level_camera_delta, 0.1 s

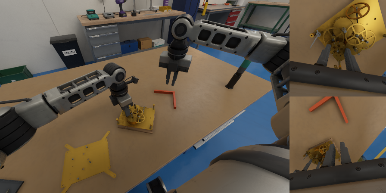R 114 293 386, 0 100 0, 92 0 -38, 14. L -92 417 321, 5 100 0, 55 -3 -83, 37. Base. Head -25 45. Camera 490, 0 71 71, 100 0 0

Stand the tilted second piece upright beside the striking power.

R500500500 L500501500500500500490 B500500500 E501500
